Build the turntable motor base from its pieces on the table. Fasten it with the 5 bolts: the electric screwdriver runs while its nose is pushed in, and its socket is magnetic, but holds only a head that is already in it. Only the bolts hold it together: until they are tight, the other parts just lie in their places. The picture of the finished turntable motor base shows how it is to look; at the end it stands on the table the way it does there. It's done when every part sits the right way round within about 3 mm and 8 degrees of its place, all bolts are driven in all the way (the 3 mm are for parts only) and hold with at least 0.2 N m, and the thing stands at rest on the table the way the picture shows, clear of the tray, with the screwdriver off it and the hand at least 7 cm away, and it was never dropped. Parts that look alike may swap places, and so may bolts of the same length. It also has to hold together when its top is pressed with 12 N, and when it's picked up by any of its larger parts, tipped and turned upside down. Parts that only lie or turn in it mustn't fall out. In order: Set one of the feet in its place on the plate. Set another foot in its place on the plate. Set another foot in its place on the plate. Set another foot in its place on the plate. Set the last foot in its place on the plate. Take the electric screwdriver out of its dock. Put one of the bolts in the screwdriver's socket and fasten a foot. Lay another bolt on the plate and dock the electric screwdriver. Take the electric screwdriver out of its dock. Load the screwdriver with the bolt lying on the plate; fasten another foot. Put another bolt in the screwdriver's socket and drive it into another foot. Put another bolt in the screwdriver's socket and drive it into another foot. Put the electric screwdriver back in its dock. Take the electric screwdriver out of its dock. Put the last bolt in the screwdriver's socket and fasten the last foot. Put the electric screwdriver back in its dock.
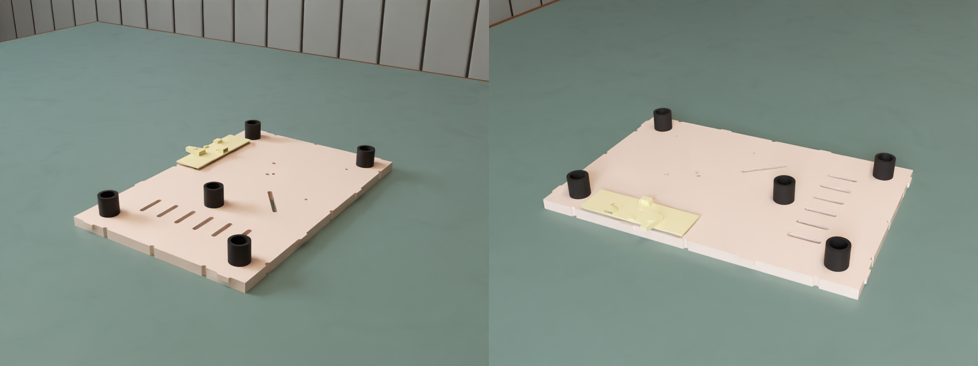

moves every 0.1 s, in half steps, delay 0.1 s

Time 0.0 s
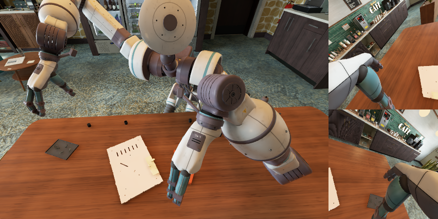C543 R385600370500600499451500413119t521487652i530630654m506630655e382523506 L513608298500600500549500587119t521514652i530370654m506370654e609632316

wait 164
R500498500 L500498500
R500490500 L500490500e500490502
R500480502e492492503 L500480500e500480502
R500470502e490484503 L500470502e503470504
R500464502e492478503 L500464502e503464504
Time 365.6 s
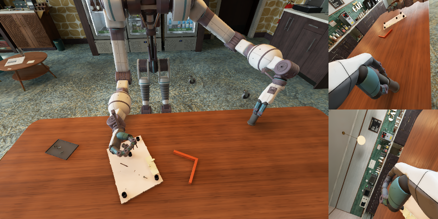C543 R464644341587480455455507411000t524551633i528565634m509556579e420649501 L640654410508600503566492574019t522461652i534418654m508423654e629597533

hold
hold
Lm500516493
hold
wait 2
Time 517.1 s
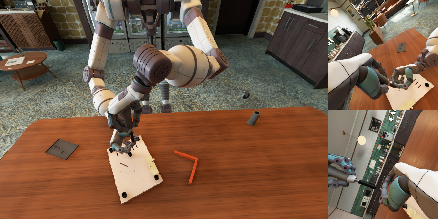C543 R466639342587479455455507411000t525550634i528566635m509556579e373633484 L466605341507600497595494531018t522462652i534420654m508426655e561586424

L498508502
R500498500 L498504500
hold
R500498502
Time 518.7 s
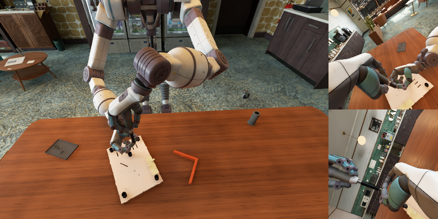C543 R466639342587479455455507411000t525550634i528566635m509556579e373633484 L466607342507600497595494531018t522462652i534420654m508426655e561587425

L497502496
L498502498
Rt500509495 L500502500i496524491
L500502502
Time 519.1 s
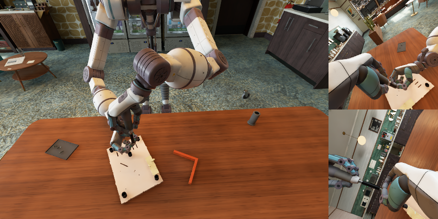C543 R466639342587479455455507411000t525550634i528566635m509556579e373633484 L466607341507600497595494531018t522462652i534420654m508426655e561588425

hold
L500502500
L500502500
L500498500
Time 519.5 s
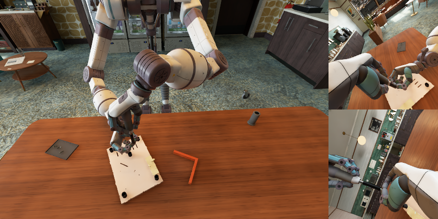C543 R466639342587479455455507411000t524551633i528566635m509556579e373633484 L466608341507600497595494531018t522462652i535421654m508426655e561588425

Lt506468488
hold
hold
hold
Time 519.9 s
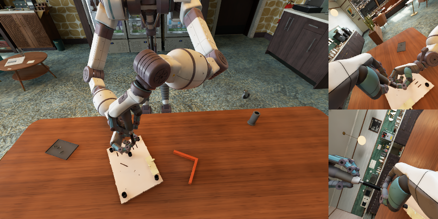C543 R466639342587479455455507411000t524551633i528566635m509556579e373633484 L466608341507600497595494531018t522462652i535420654m508426655e561588425

Lm500507497
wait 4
L500500500500494500500
L500500500500482500500
L500500502500470500500
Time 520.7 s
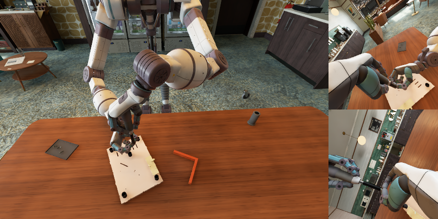C543 R466639342587479455455507411000t524551633i528566635m509556579e373633484 L466608341507600497594494533018t522462652i535420654m509426655e561588425

L500500502500464500500
L500498502500462500500t505468488
L500498500498460500500
R500500500 L500498500498460500500
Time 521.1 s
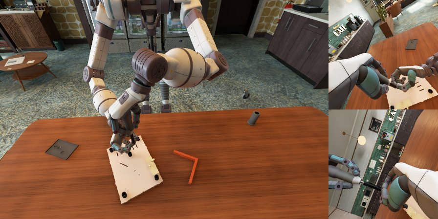C543 R466639342587479455456507411000t524551633i528566635m509556579e373633484 L466608341508600499583494556018t522462652i535420654m509426655e562590427

L500498502500460500500
L500496502500462500500
Rt502508495 L500496502498462500500
L500498500498460500500
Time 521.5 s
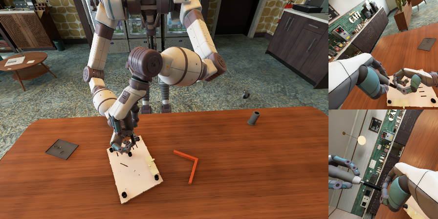C543 R466639342587479455456507411000t523551633i528566635m509556579e373633484 L466608342507600502561494579018t522462652i535421654m509426655e561593428

L500498500500460500500
L500498502500462498500
L500498502500464498500
L498498502498466498500
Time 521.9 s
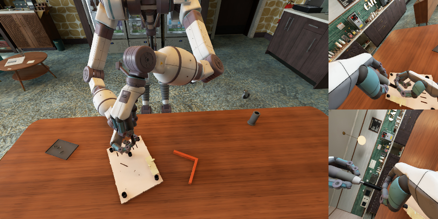C543 R466639342587479455456507411000t524551633i528566635m509556579e373633484 L466608342507600504541494591018t521462652i535421654m509426655e558595429

L500498500498472500500
L500496500500480500500
Ri502492495 L500496500500488498500
L500494500
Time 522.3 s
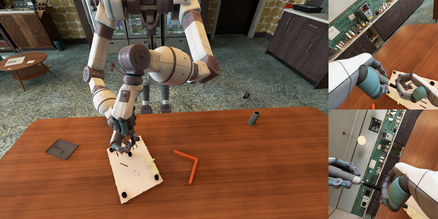C543 R466639342587479455456507411000t524551633i528566635m509556579e373633484 L466608342506600505524494597018t521462652i535421654m509426655e555596429

hold
hold
hold
Ri500491495
Li495524490
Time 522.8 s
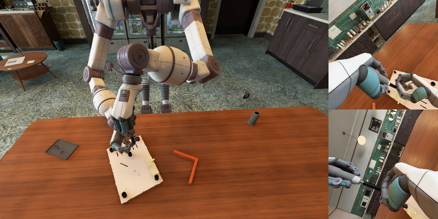C543 R466639342587479455456507411000t524551633i528566635m509556579e373633484 L466608342507600505523494597018t521462652i535421654m509426655e554596428

hold
Lt506468487
L500494500m500506497
Rt502509495 Li496524491
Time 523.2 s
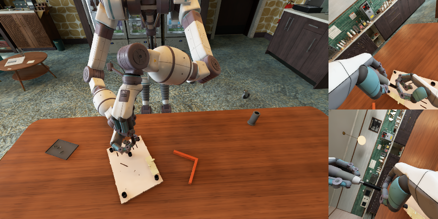C543 R466639342587479455456507411000t524551633i528566635m509556579e373633484 L466608342507600505523494597018t521462652i533420654m509426655e554596428

hold
hold
Li498524491
hold
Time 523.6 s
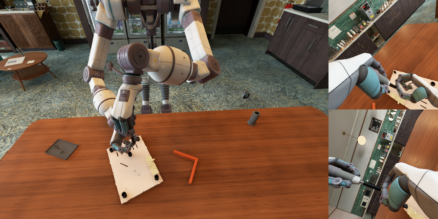C543 R466639342587479455456507411000t524551633i528566635m509556579e373633484 L466608342507600505523494597018t522462652i532420654m509426654e554596428

Lt506468488
hold
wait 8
Li495524490
hold
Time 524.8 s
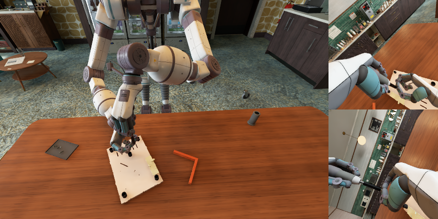C543 R466639342587479455455507411000t524551633i528566635m509556579e373633484 L466608342507600505523494597018t522462652i534420654m509426655e554596428

hold
Li498524491
Lt505468488
hold
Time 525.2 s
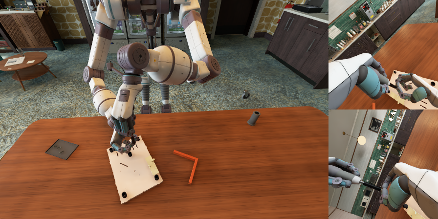C543 R466639342587479455456507411000t524551633i528566635m509556579e373633484 L466608342507600505523494597018t522462652i532420654m508426654e554596428

hold
hold
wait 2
Lt504468488
hold
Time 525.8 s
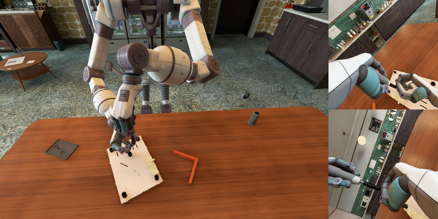C543 R466639342587479455455507411000t524551633i528566635m509556579e373633484 L466608342507600505523494597018t522462652i533420654m509426654e554596428

hold
hold
hold
hold
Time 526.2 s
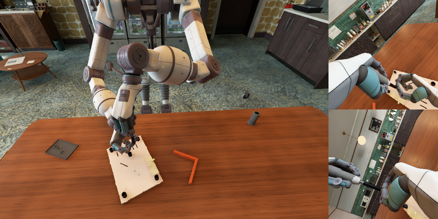C543 R466639342587479455455507411000t524551633i528566635m509556579e373633484 L466608342507600505523494597018t521462652i533420654m509426655e554596428

hold
hold
hold
hold
hold
hold
Lt506468488
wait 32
Lm500506498
hold
hold
Lt507468487
hold
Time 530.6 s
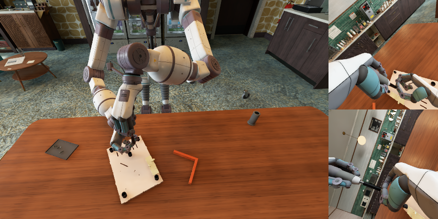C543 R466639342587479455455507411000t524551633i528566635m509556579e373633484 L466608342507600505523494597018t521462652i534420654m509426655e554596428

hold
hold
Lt505468487
hold
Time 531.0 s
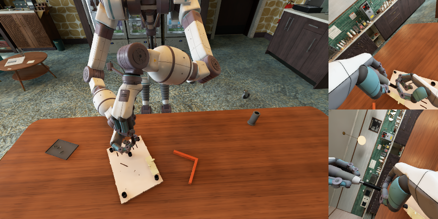C543 R466639342587479455455507411000t524551633i528566635m509556579e373633484 L466608342507600505523494597018t522462652i534420654m509426655e554596428

hold
hold
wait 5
Rt503509496
hold
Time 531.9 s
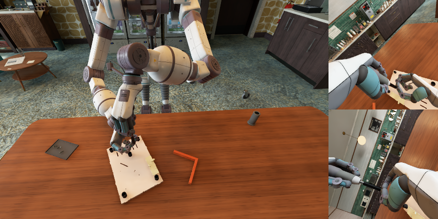C543 R466639342587479455455507411000t524551633i528566635m509556579e373633484 L466608342507600505523494597018t522462652i534420654m509426655e554596428

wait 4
Rt501508495
hold
hold
hold
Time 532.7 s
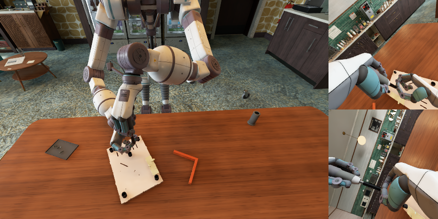C543 R466639342587479455455507411000t525551634i528566635m509556579e373633484 L466608342507600505523494597018t522462652i534420654m509426655e554596428

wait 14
Lt505468487
hold
hold
hold
hold
hold
hold
hold
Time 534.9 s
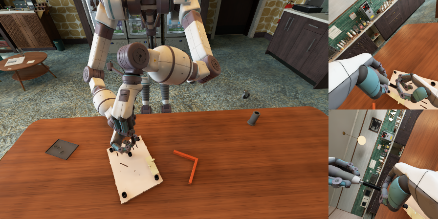C543 R466639342587479455455507411000t525551634i528566635m509556579e373633484 L466608342507600505523494597018t521462652i534420654m509426655e554596428

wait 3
Rt500504497i501496497
Rt499500500i500499500
Rt500499500i500501500
hold
Rt501498500i500502500
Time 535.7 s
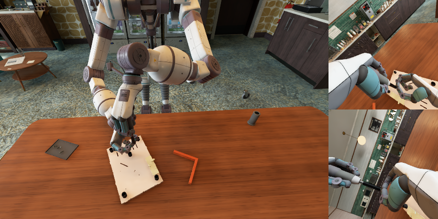C543 R466639342587479455455507411000t525550634i528567636m509556579e373633484 L466608342507600504523494597018t521462652i534420654m509426655e554596428

Rt500498500
Rt500495500i499505500m500500501
Rt500492500i499508500m500499506
Rt499493500m500498509
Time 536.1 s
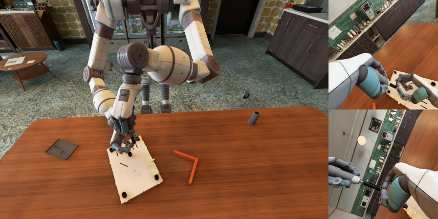C543 R466639342587479455455507411000t525545634i527572636m509555581e373633484 L466608342507600504523494597018t521462652i534420654m509426655e554596428

Rm500498509
Ri500502500m499500507
Rm499501505
hold
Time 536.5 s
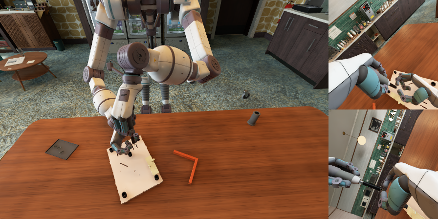C543 R466639342587479455455507411004t524541634i527576636m509554590e373633484 L466608342507600504523494597018t521462652i534420654m509426655e554596428

hold
Rm500500501
hold
R493500505 L500492500
R477500511 L502480498
R461502522503500504500t500497500i499503500 L507486491500506500500
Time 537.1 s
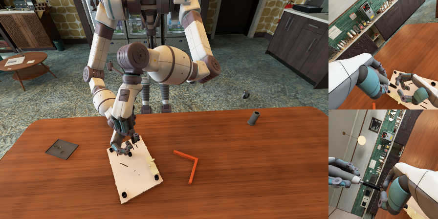C543 R465639343587479455455507411005t524540634i527577636m508554593e371633485 L466607342507600504523494597018t521462652i534420654m509426655e554595428

R450504532505498509500t500493499i499506499 L518510483500516500500
R460506534508498515500t500490501i498509500 L527536478500524500500e532502510
R483504523509498519500t500489501i499510500 L532542473500526502500
R506502515509496521500t500489501i498511501 L534542471500526502500
